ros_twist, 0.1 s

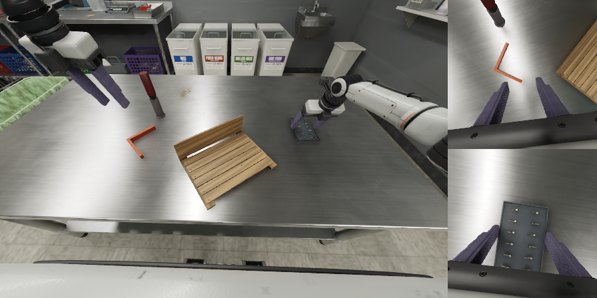R 688 -363 22, 34 0 -94, 1 -100 0, 96. L 515 329 255, 20 -4 -98, -17 -98 1, 56. Base. Head 2 51. Camera 147 1 501, 63 2 -78, 3 -100 0

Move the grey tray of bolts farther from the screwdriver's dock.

right_twist: {linear: {x: -0.081, y: -0.051, z: 0.058}, angular: {x: 0.00, y: -0.03, z: 0.08}}
right_gripper: {position: 0.086}
left_twist: {linear: {x: 0.000, y: 0.000, z: 0.000}, angular: {x: 0.00, y: 0.00, z: 0.00}}
left_gripper: {position: 0.056}
cmd_vel: {linear: {x: 0.000, y: 0.000}, angular: {z: 0.00}}
head: {pan: 0.00, tilt: 0.00}
